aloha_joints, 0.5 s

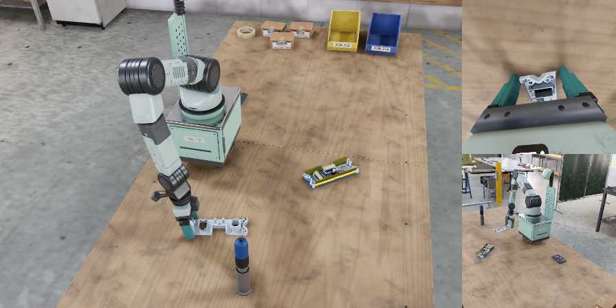R joints 97 56 12 125 -67 3 -36, 56 -378 14, 13 3 -99, -24 97 0, 81. Camera 523 -1309 1183, -24 72 -65, 96 27 -5
[1.690, 0.976, 0.212, 2.190, -1.172, 0.045, -0.636, 0.86]

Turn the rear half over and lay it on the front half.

[1.705, 0.966, 0.230, 2.197, -1.170, 0.059, -0.640, 0.62]
